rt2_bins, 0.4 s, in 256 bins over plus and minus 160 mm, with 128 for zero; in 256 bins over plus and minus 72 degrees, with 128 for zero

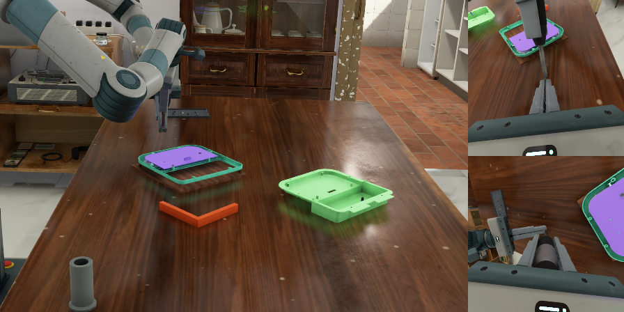R 464 33 140, -8 49 -87, -13 -87 -48, 35. L 455 100 44, 12 -73 -67, -99 -16 0, 2. Base. Camera 567 -1876 654, 5 94 -33, 100 -4 4

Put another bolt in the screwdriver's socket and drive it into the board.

0 128 128 128 128 128 128 204 127 126 131 128 128 128 255 128 128 128
